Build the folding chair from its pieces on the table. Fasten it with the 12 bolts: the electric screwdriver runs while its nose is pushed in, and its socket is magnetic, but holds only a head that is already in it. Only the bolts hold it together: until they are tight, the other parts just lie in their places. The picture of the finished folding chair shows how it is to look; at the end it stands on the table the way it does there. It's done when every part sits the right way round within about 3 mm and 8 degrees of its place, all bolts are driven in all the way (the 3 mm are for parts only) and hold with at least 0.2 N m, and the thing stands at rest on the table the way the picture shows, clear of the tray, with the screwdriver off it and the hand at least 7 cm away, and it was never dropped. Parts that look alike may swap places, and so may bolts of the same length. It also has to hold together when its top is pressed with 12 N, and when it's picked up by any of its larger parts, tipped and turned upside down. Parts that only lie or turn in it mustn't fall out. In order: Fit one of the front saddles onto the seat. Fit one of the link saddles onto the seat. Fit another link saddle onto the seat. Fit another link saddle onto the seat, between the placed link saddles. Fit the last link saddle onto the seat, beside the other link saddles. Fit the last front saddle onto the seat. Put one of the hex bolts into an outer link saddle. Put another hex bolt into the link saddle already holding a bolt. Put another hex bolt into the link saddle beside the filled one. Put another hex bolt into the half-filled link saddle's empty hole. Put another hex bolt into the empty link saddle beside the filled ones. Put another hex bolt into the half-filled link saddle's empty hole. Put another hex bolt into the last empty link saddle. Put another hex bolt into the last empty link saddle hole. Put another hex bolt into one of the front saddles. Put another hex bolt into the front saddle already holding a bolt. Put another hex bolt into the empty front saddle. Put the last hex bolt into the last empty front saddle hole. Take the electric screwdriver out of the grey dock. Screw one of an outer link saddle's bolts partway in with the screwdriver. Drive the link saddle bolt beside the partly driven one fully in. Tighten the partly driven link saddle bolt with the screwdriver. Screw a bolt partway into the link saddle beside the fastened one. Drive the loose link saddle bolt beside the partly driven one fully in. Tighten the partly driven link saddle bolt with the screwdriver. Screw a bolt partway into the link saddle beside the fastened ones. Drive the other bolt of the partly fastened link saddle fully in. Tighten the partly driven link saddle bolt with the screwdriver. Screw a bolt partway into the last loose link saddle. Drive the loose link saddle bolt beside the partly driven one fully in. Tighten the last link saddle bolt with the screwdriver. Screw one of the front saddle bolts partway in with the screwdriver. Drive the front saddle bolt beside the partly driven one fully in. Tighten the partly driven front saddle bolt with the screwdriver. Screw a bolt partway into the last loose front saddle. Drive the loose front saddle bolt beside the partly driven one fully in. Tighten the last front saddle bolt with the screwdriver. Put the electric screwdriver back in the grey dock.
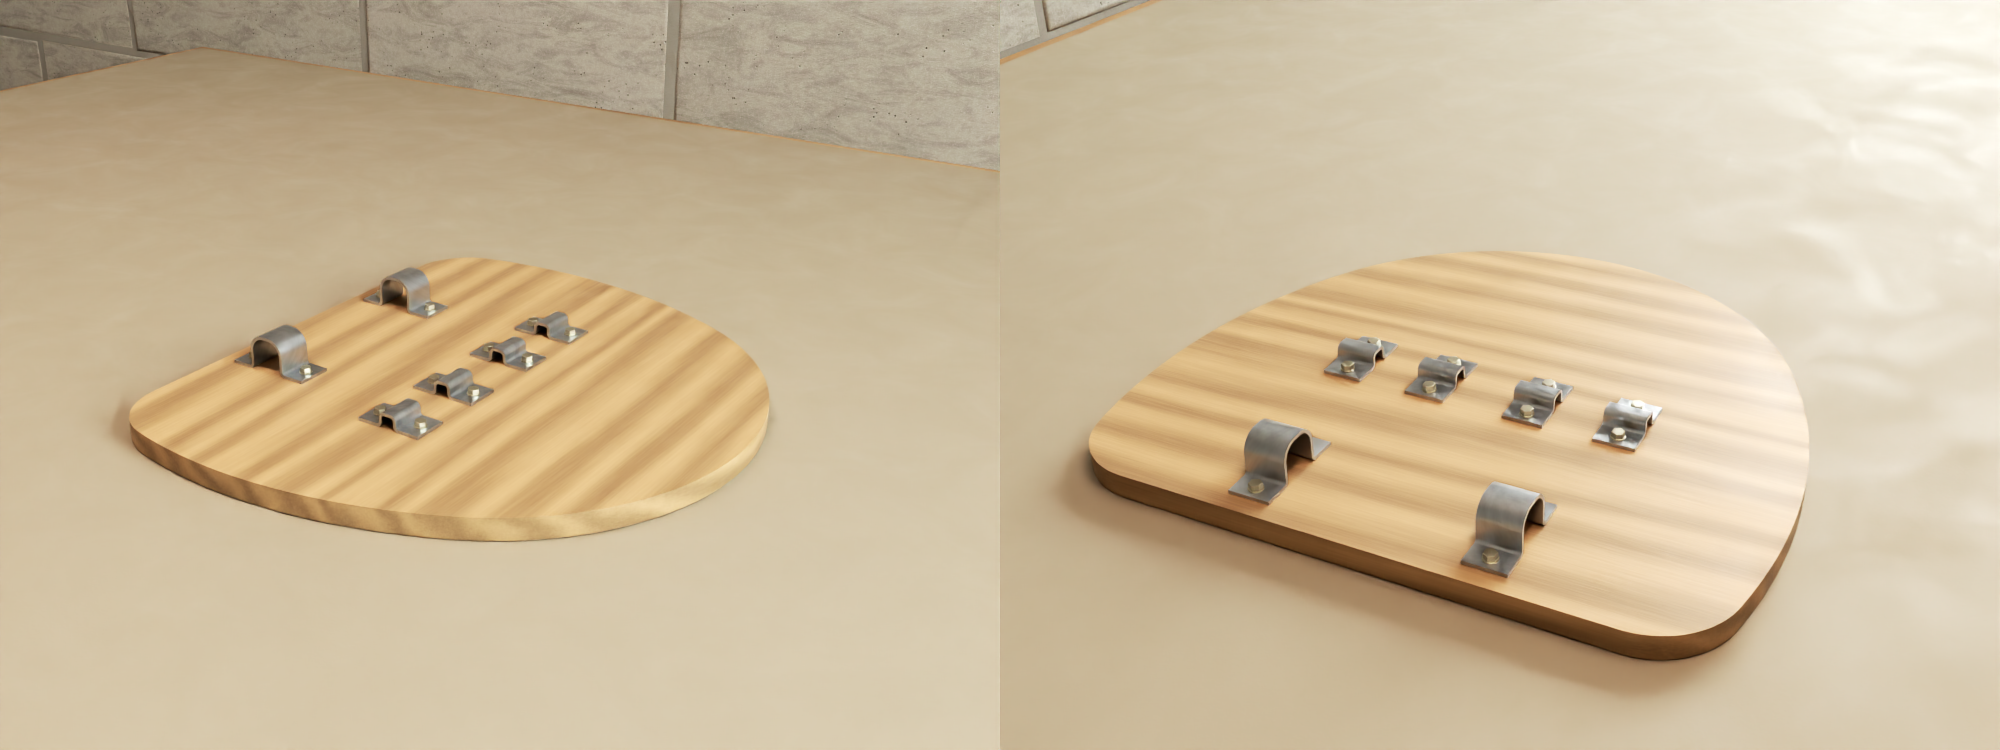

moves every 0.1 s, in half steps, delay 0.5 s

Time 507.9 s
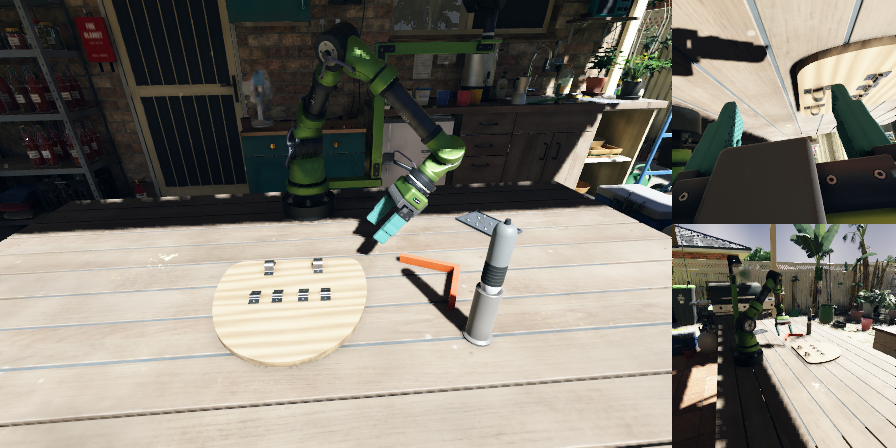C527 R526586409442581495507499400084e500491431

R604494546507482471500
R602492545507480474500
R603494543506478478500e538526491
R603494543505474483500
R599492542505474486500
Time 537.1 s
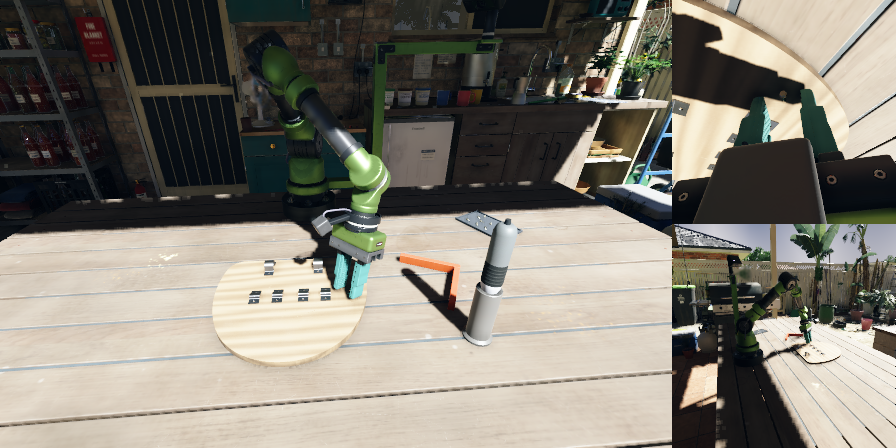C527 R503598369468589468572500430031e476494422

R504498501473500524500
hold
R502500501497500503503
R499500502
hold
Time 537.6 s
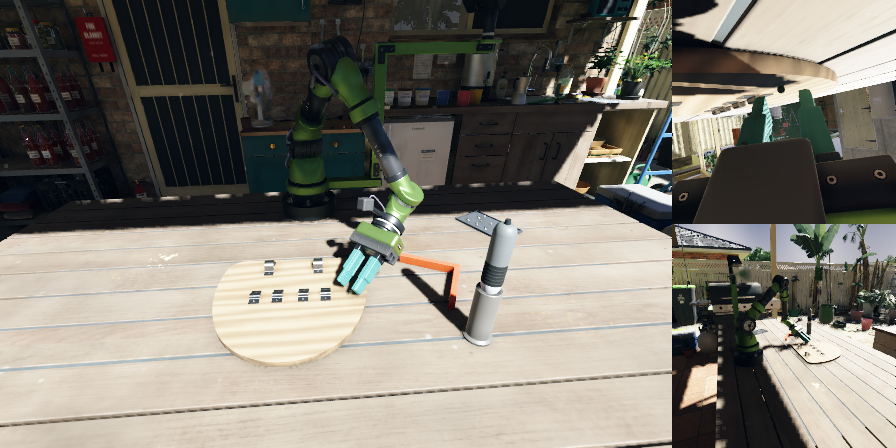C527 R504597369440548436573499432028e504502421

R500500500500500500497
hold
hold
hold
hold
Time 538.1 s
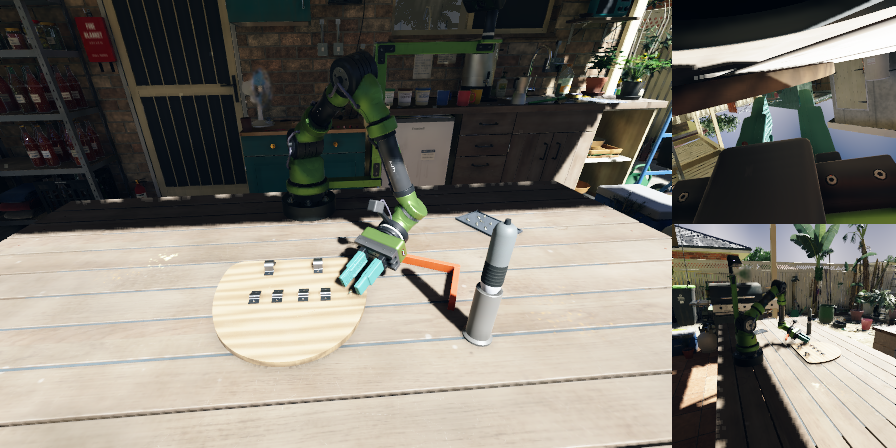C527 R504597369437538432573499432031e508505421

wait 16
R498502499
R498504499502500501500
R499506502
R499508502
R499506502499500502500
hold
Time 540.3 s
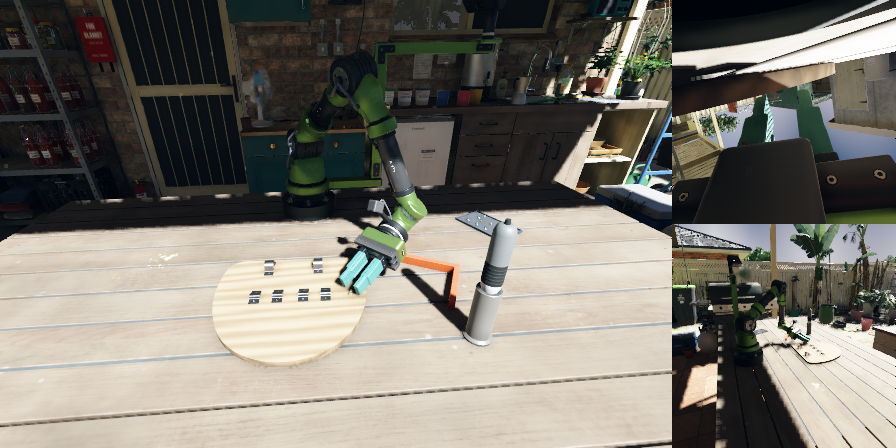C527 R504597369437538432573499432026e508505421

hold
hold
hold
hold
R500498500
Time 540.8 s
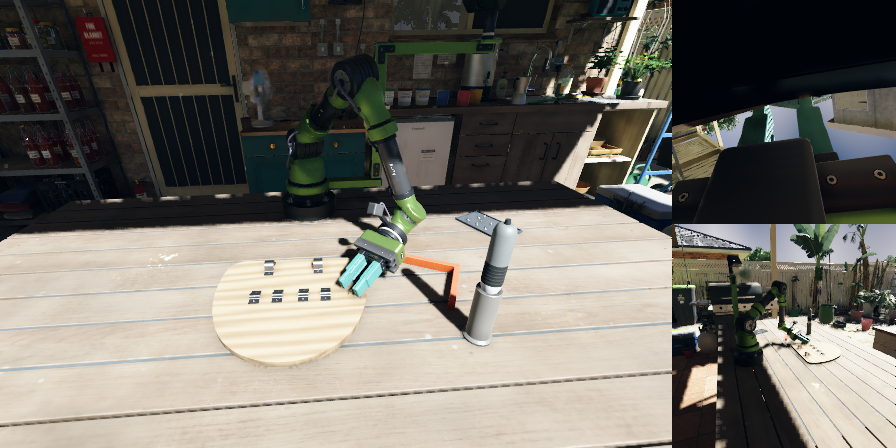C527 R504598369436537432573500432026e509506420

hold
R500498500
Re493500496
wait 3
R500500500500500500493
hold
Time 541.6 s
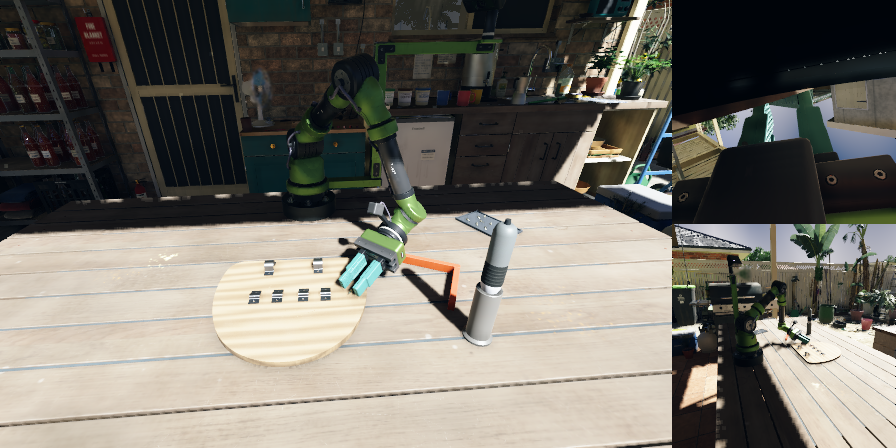C527 R504598369436537432573500432026e509506420

hold
R500500500500500500504
R500500500500500500493
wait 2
R500500500500500500494
hold
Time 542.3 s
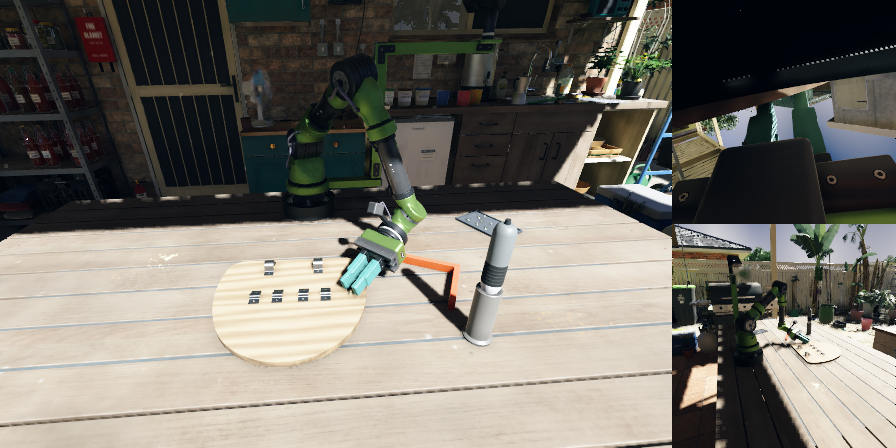C527 R504598369436537432573500431019e508506420

R500500500500500500497
hold
hold
hold
hold
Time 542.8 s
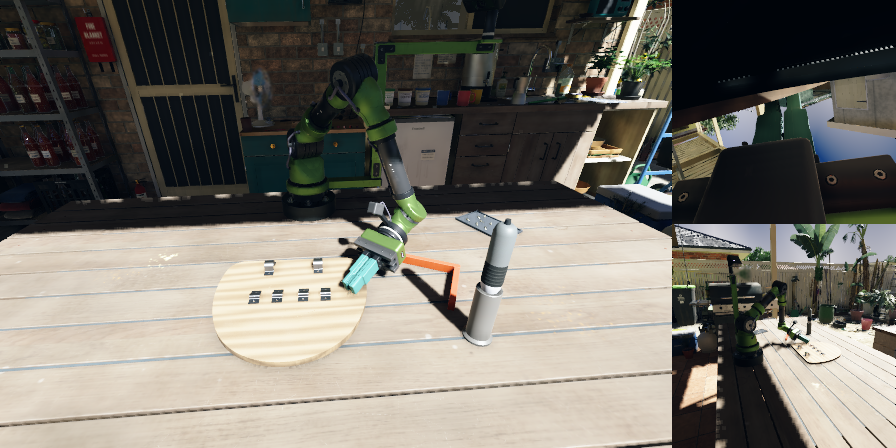C527 R504598369436537432573500431007e508506420

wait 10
R500496500503500497500
R500492500505500494500
R497486500515496486500
R496482499525490477500
R490484494538482469500
R484490491547472464500
R481496491553466464500
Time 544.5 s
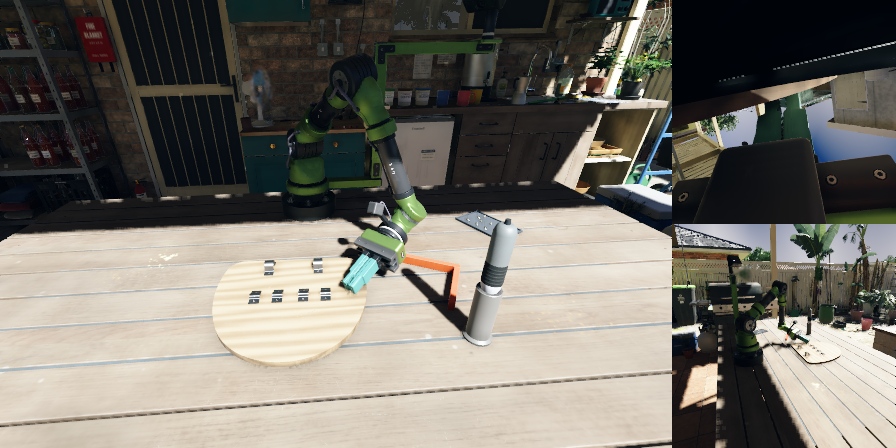C527 R504597369437540433573500431006e507504420

R484498491555464468500
R485500490554464473500e405492515
R485502487550464477500e399520488
R482504487548464481500e390546467
R479504487550462485500e401564458
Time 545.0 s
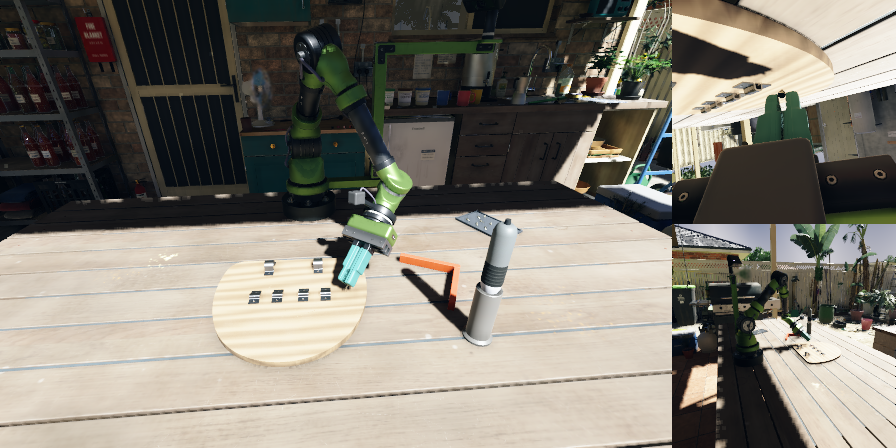C527 R501594368461572443583501444006e482489428

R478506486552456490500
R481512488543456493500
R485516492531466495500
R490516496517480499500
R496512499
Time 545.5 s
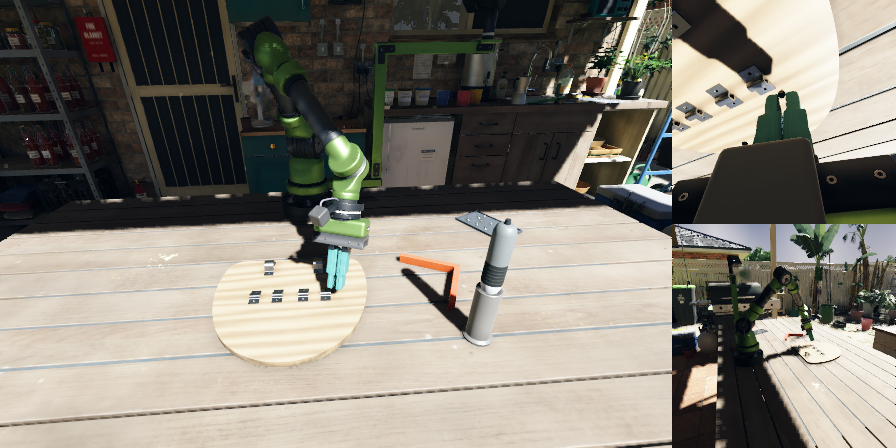C527 R496594365493597476597501475006e455496425

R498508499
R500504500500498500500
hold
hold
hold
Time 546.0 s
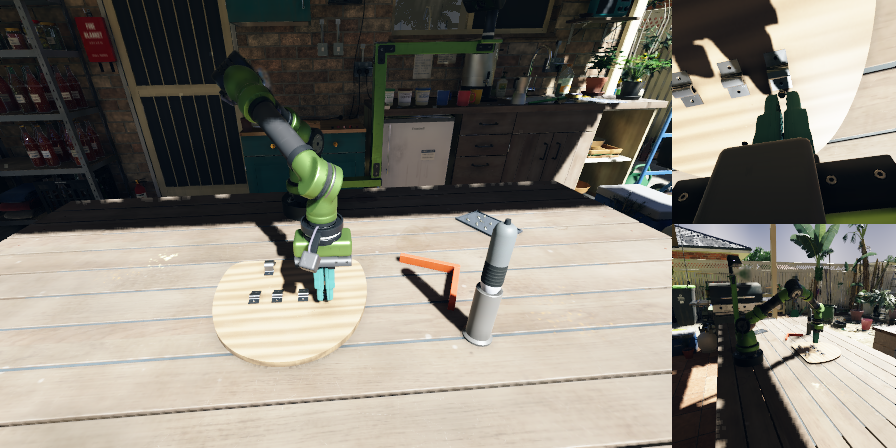C527 R492597363500600505600500503006e451506417

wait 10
R500504500
R502508501
R502510501
R500508500
hold
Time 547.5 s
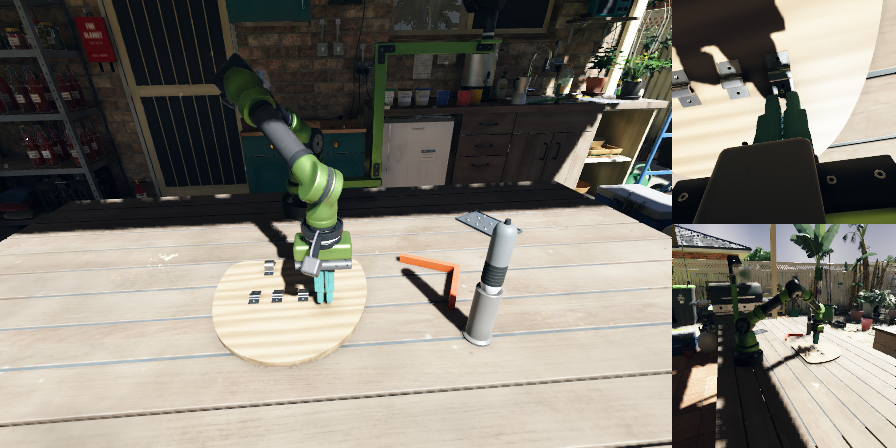C527 R492598363500600505600500504006e451506417

R500504500
hold
hold
R500502503
hold
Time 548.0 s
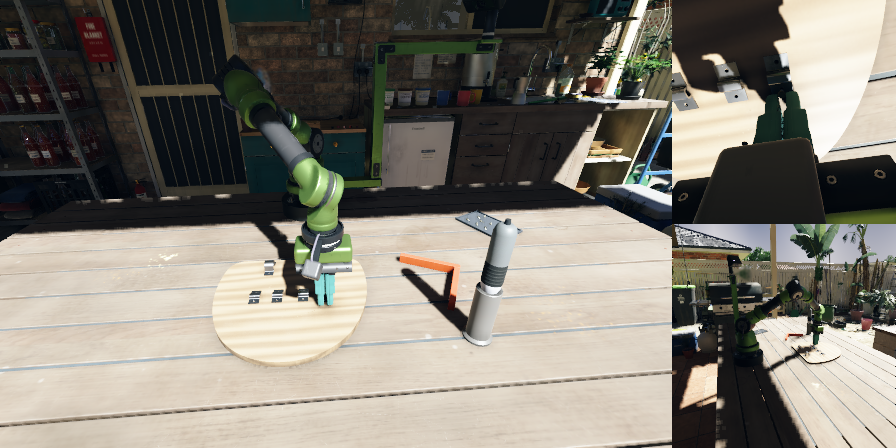C527 R492599363500600505600500504006e451507416

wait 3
R500502500
R502502501
R502502501
R501502498
R500504497
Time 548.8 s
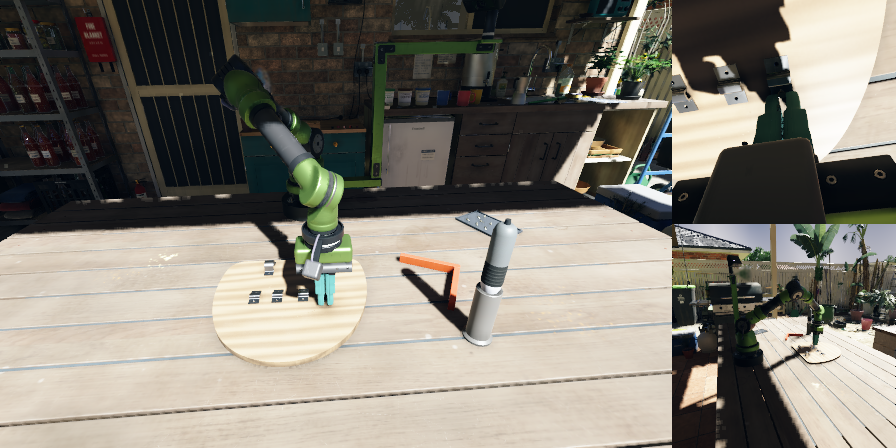C527 R492599363500600505600500504006e451507416

hold
R498502499
R497502500
hold
R499504502
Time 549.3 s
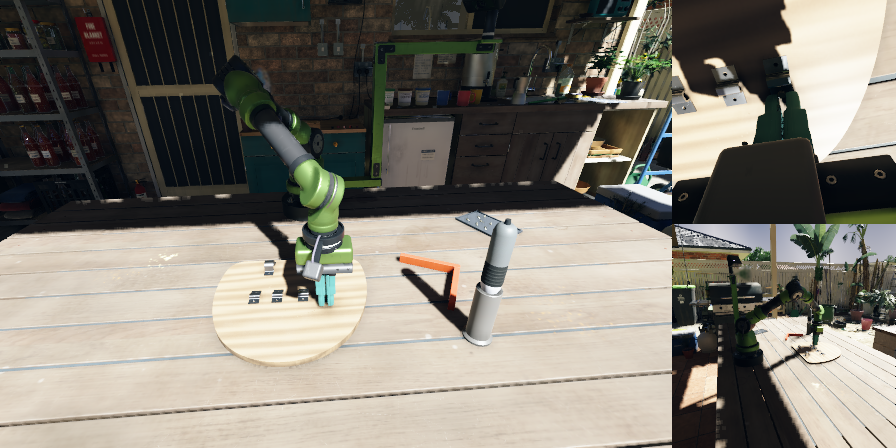C527 R493600363500600505600500504006e451507416

R499502502
hold
R500502503
R502502501
hold
R500502500
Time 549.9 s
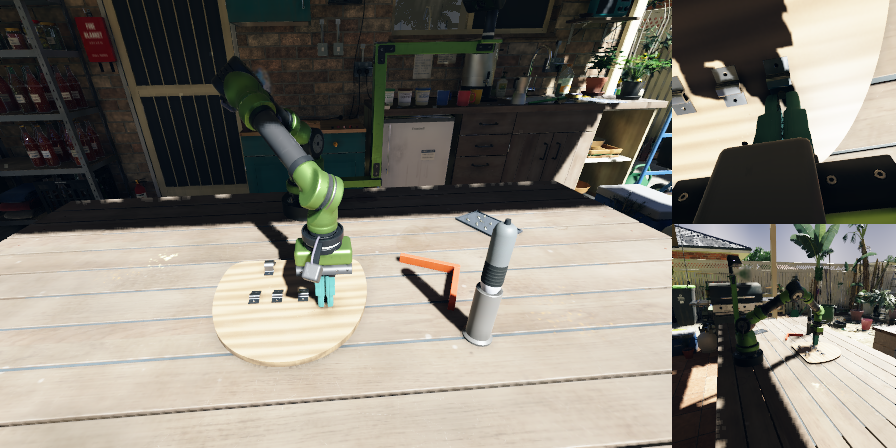C527 R492600363500600505600500504006e451508416

hold
R500502500
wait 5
Re572452512
R500502500500500500520
hold
hold
R500500500
hold
R500500500499500502500
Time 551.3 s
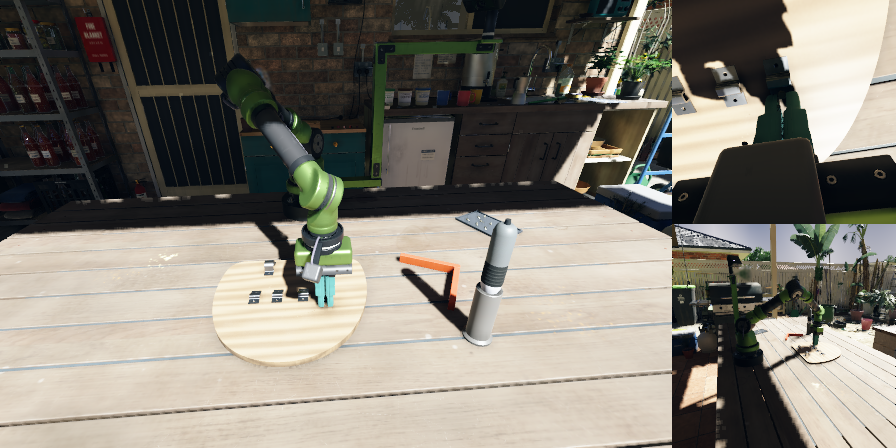C527 R493600363500600505600500504006e460502417

hold
hold
hold
hold
hold
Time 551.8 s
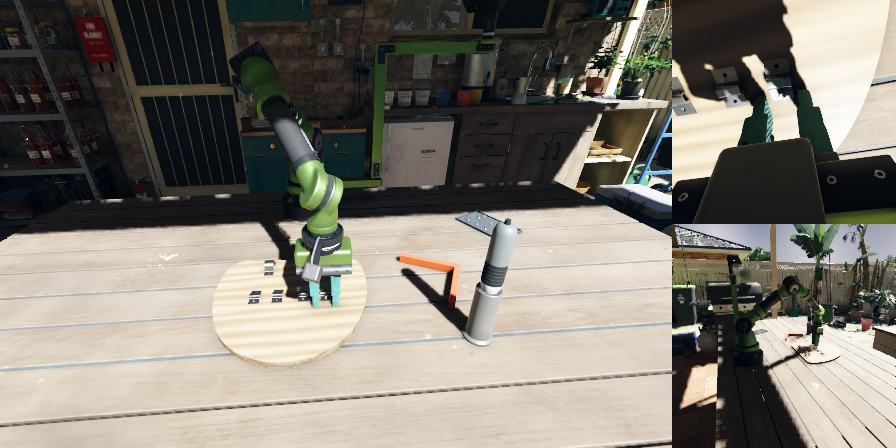C527 R492601363500600505600500504026e460501417

hold
hold
hold
hold
hold
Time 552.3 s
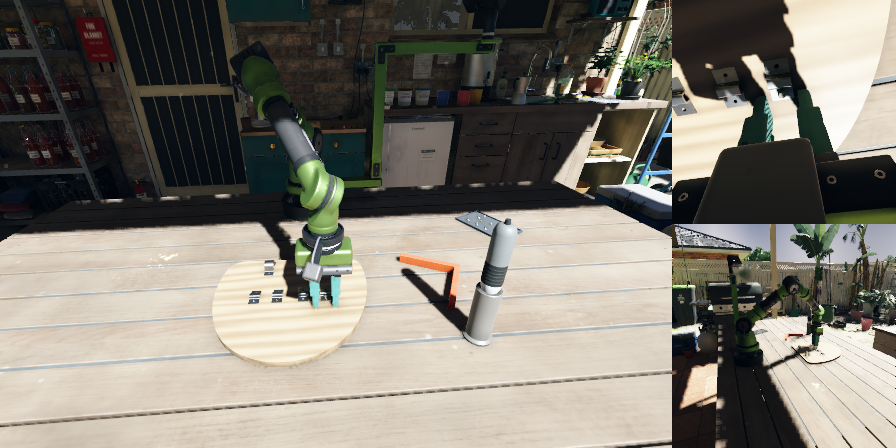C527 R492601363499600505600501504026e460501417

hold
hold
hold
hold
hold
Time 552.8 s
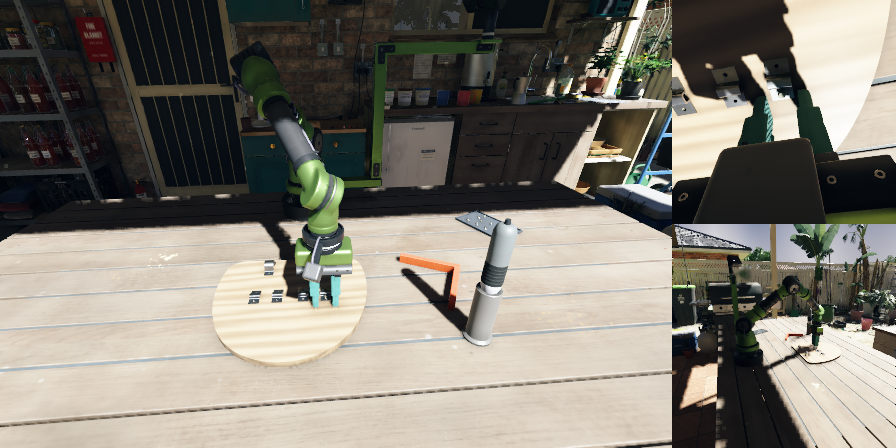C527 R492601363499600505600501504026e460501417

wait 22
R500496500
R500492500
R500482500
R502474501
R509472508
R522472517500496500504
R542478531500494500500
R558486546500492500500
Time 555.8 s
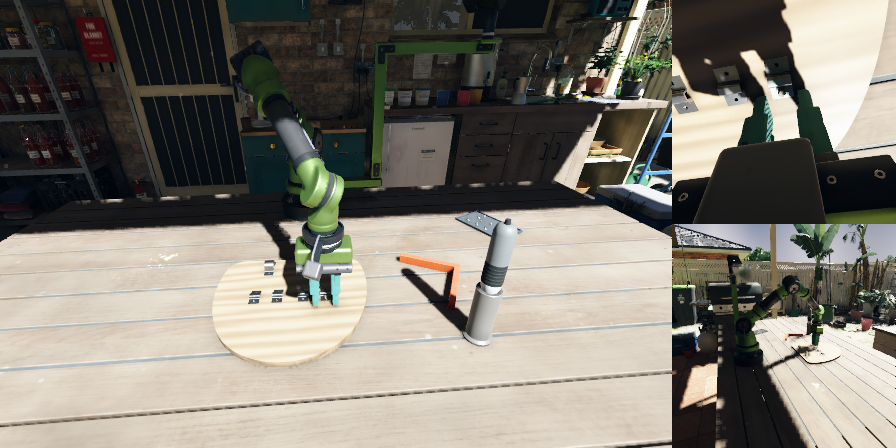C527 R492599363499600505600501504026e461500418

R569494558500492500500
R575500566498490499500
R580502570498490499500
R582500567500490500500
R581498566500490500500
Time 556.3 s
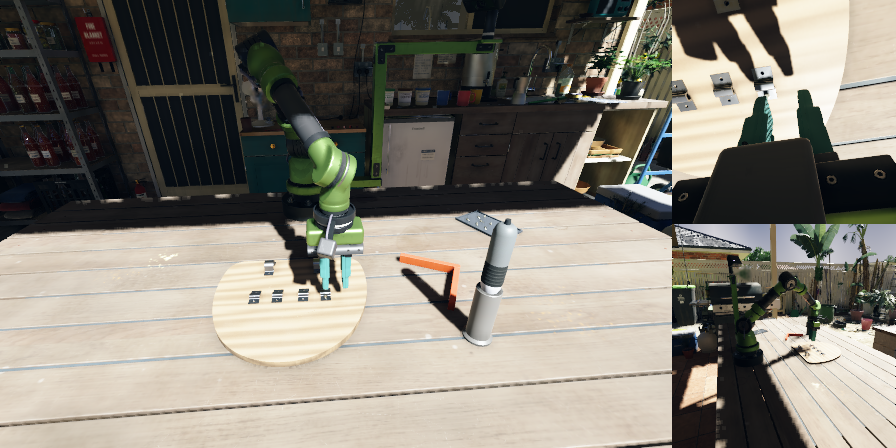C527 R501592370499600505600501507030e464495422

R577500567500488500500
R577500567498490499500
R581498569498490499500
R582498570500490500500
R581498569500490500500
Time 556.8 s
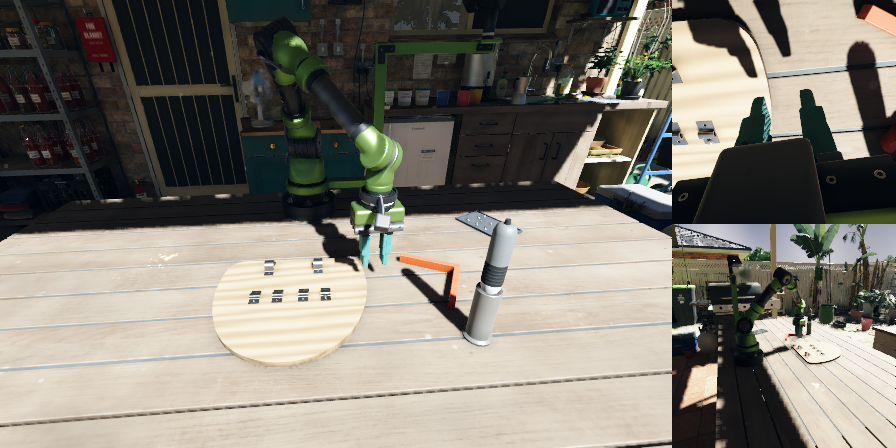C527 R522592388499600503599501517030e473490426

R579500567498488499500
R581500566498488499500
R582500564500490497500
R579500564501490498500
R578500566500490500500
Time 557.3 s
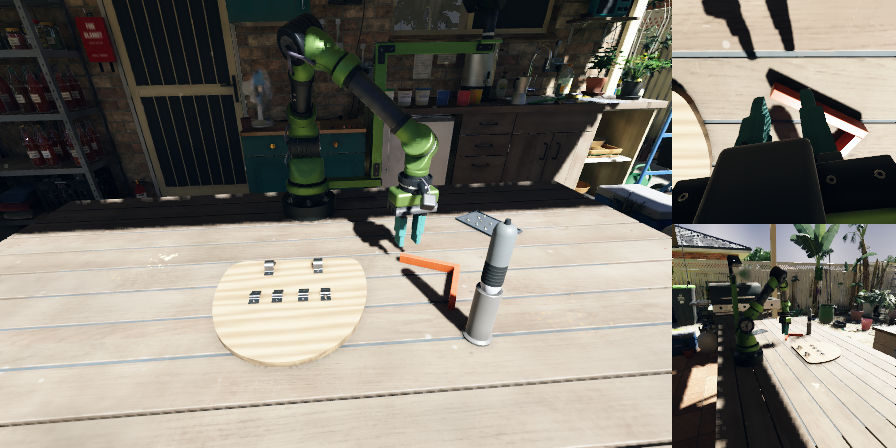C527 R543592406499600502597501526030e485489428

R578500569498490499500
R580500570498490499500
R581502569498488499500
R581502569498488499500
R578502566500490497500
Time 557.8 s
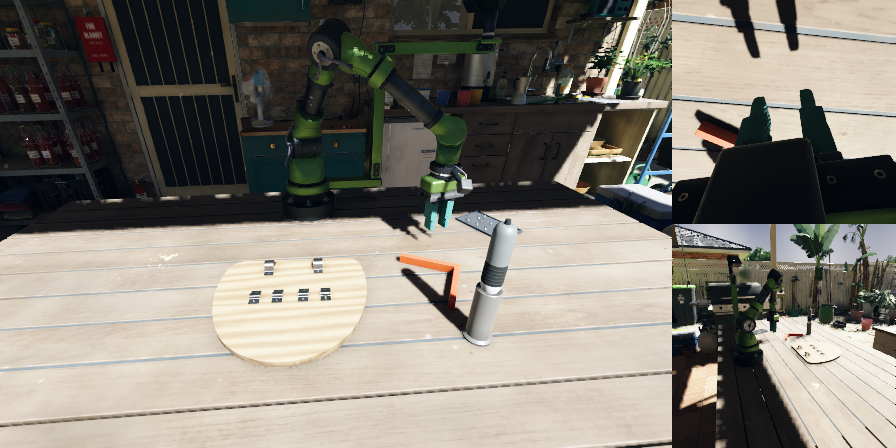C527 R567592426499600501593500537030e500492429

R567508557500492497500
R552516543500494500500
R536524526500496500500
R519530512
R507526504
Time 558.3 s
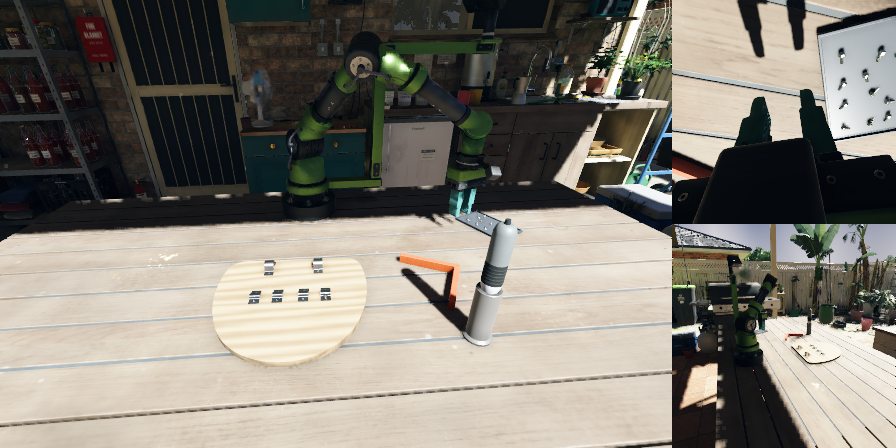C527 R588593444500600500589500545030e518499434

R502516501e502512491
hold
R500502500
hold
hold
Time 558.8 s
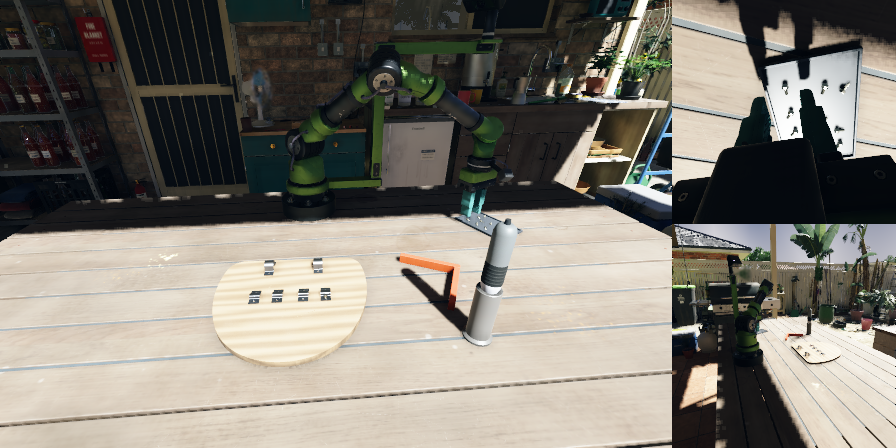C527 R595599449500600500588500548030e527505437

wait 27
R500500500500498500493
hold
R500502500
R501504498500500500504
R501504498498498499493
R502506501
R502508501
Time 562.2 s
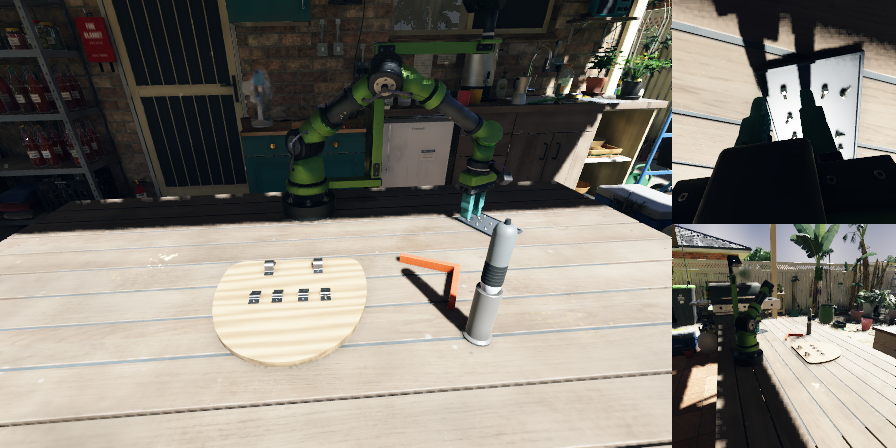C527 R595599449500600500588500548030e527506436

R499510502500500500493
R498510499500500500496
R498512499
R499512502
R499512502
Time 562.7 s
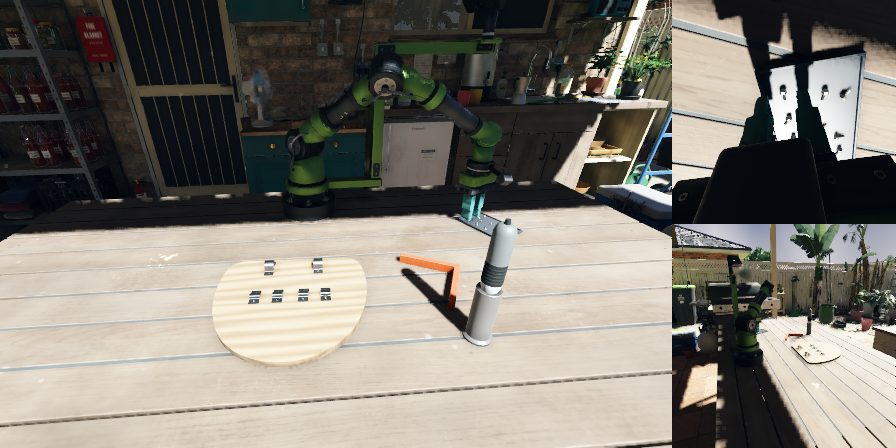C527 R595600449501600499587500549016e527507436

R500508500
R500500500
hold
hold
hold
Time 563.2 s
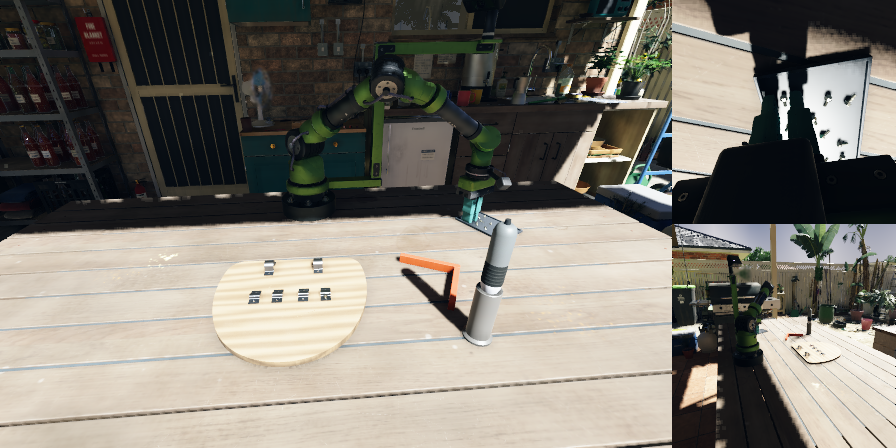C527 R595603449501600499587500549012e528508435

hold
hold
hold
R500500500500500500497
hold
hold
hold
R500500500500500500497
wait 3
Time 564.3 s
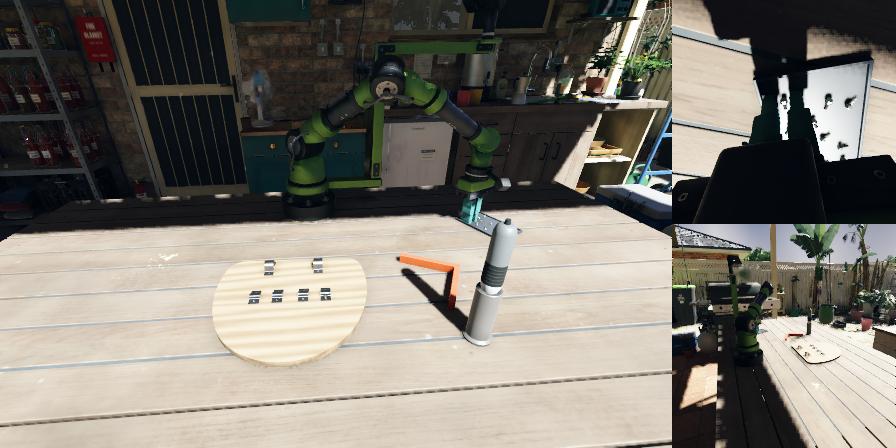C527 R595604449501600499587500549008e528508435

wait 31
R500494500
R500486500
R500472500
R498462499500502500500
R488458489500508500500
R473460479500514500500
R452470466502522501500
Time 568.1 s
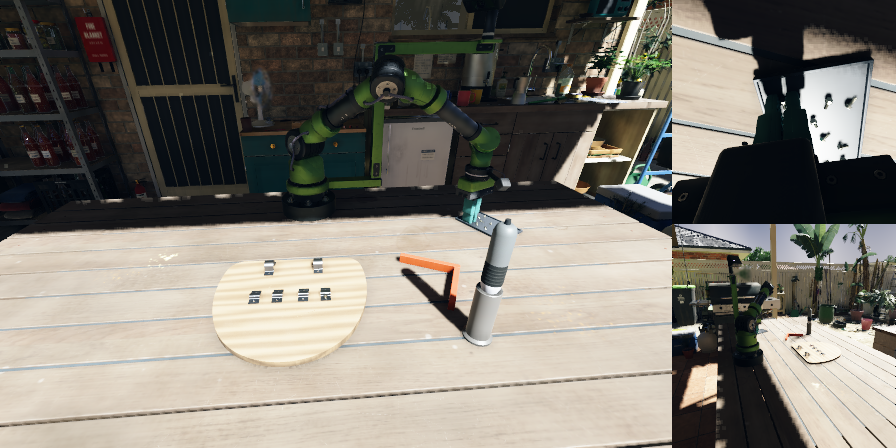C527 R595603449501600499587500549006e527507436

R437484453502532501500
R425496442500538500500
R419500437500540500500
R418500436500540500500
R419500437500542500500
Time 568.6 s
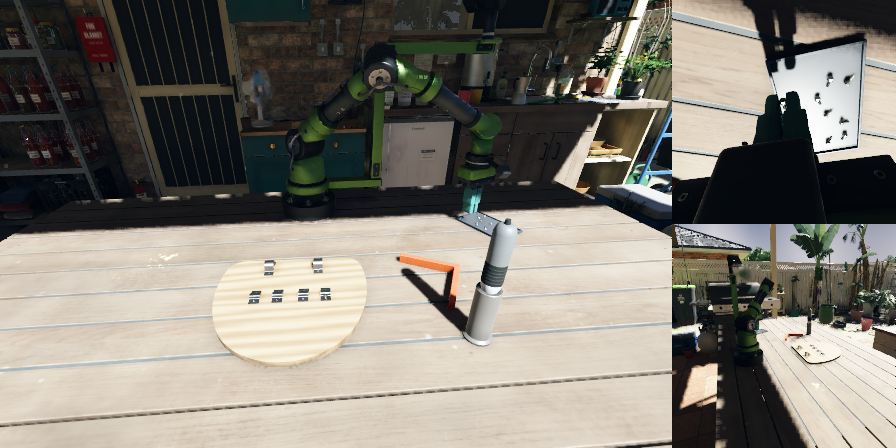C527 R591593446501600499590499543006e520500435

R419498437500542503500
R417498437500540503500
R417500437500540500500
R418502439500542500500
R418502439502542501500
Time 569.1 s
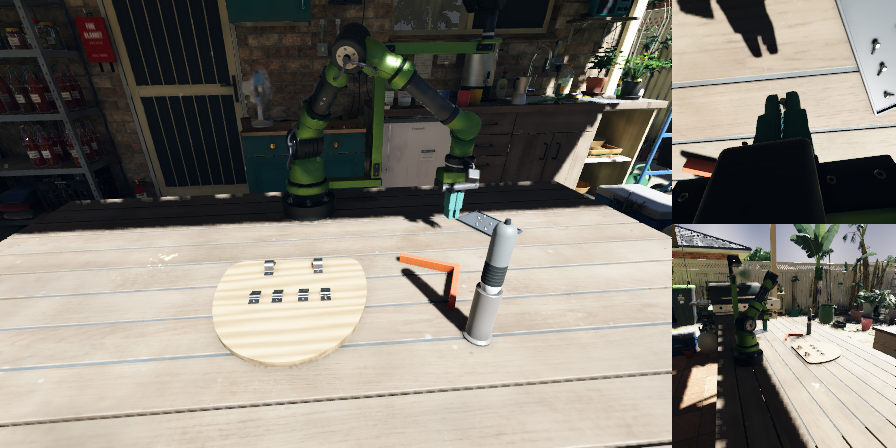C527 R570592430501600500600499508006e503491433

R417502440502540501500
R420500440499540502500
R420500440499542502500
R418498439500542500500
R415498439500540500500
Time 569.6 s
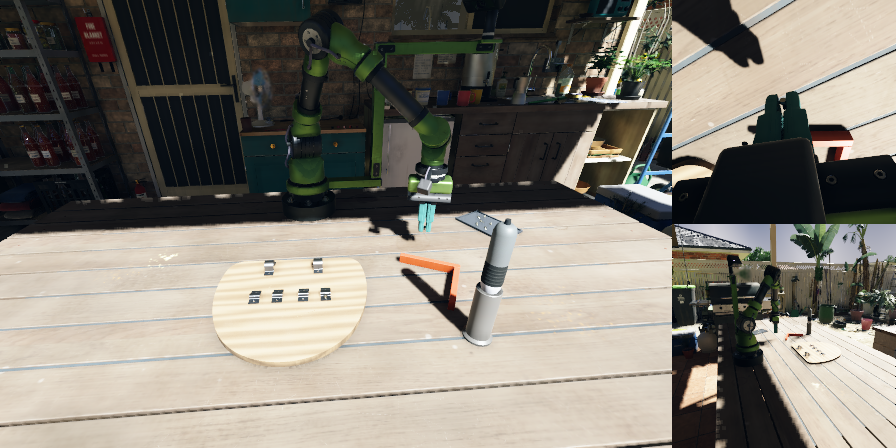C527 R548592414501600500595499470006e489486434

R415500439500540500500
R417500440500540500500
R421502441500540500500
R427502444499538502500
R442512454500530503500
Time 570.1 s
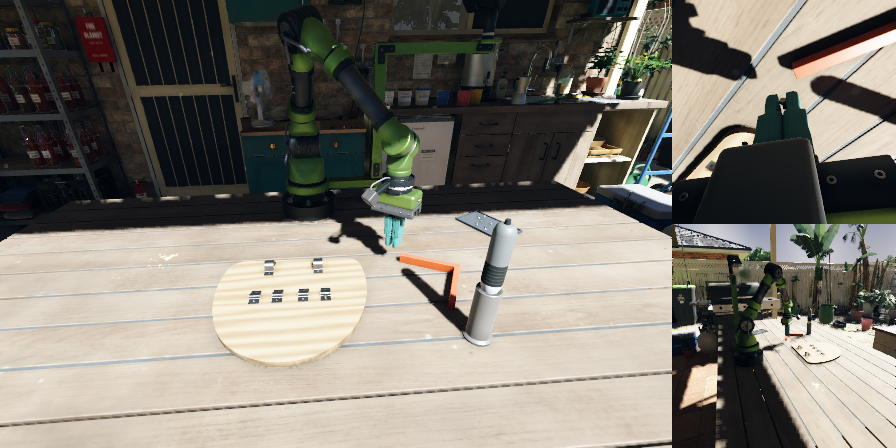C527 R526592397501600500577499436006e479484435

R460524467500522500500
R476532482500512500500
R491532492
R500526497
R501516498
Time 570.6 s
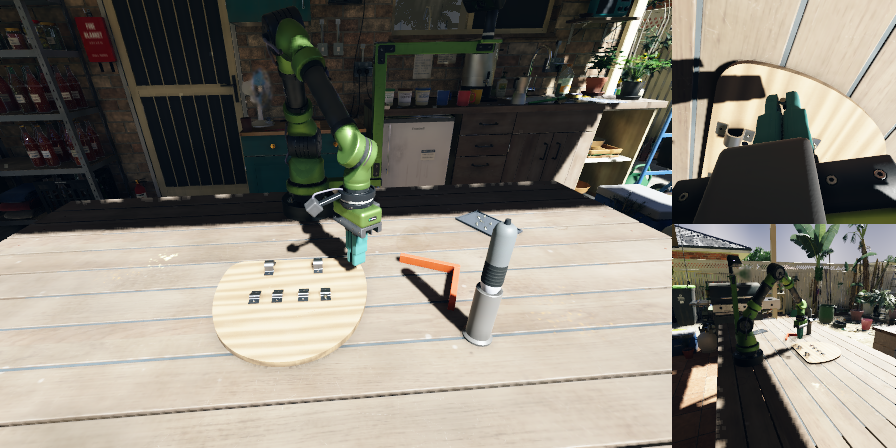C527 R505592382500600500549499413006e473486432

R500508500500502500500
hold
hold
hold
hold
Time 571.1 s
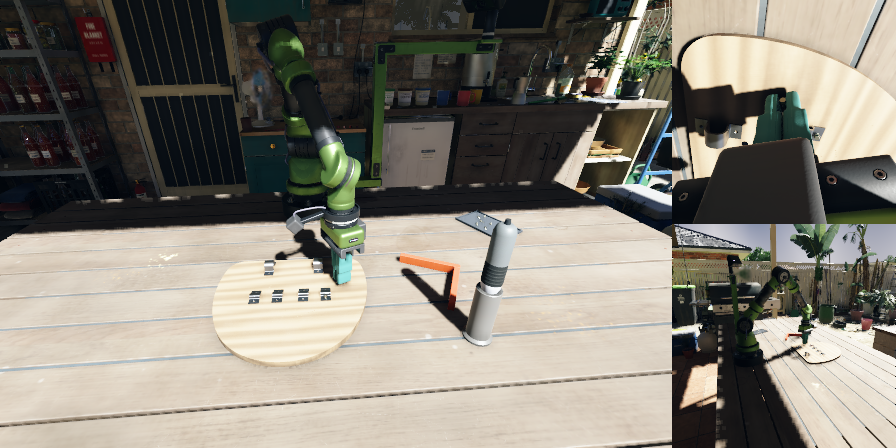C527 R501600378500600500543500410006e472490427

hold
hold
R500504500
R500508500
R500512500
R500510500
R500500500
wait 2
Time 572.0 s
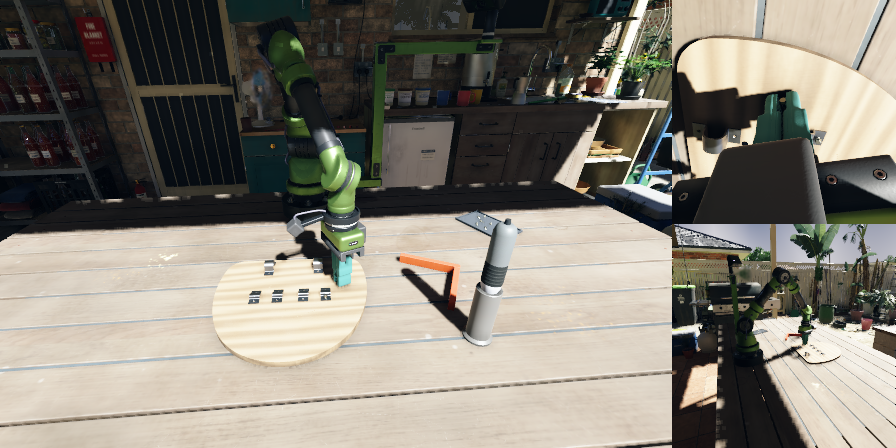C527 R501601378500600500542500409006e472490427

hold
hold
hold
hold
R500500500500500500522
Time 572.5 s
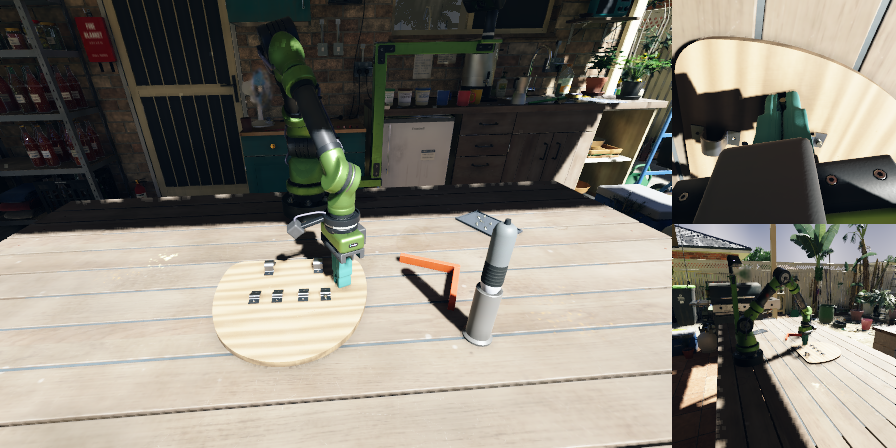C527 R501601378500600500542500409006e472490426

hold
hold
hold
hold
hold
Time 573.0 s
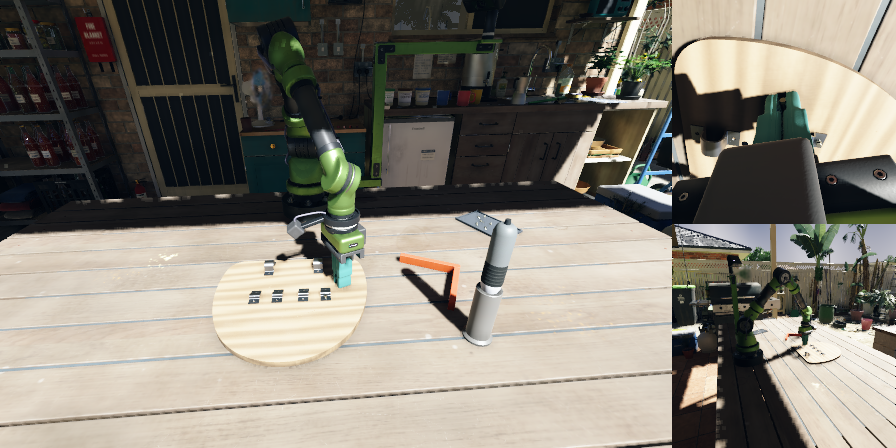C527 R501601378500600500542500409006e472490426

hold
hold
hold
hold
hold
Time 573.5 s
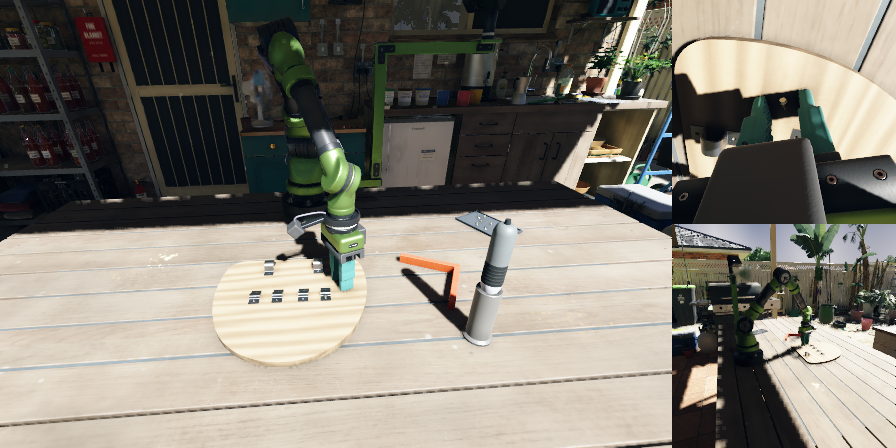C527 R501601378500600500542500409028e472490426

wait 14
R500500500499500502500
R500496500497500503500
R497492500495500512503
R493488499488498529500
R493488499479498548500
R496488499473500561500
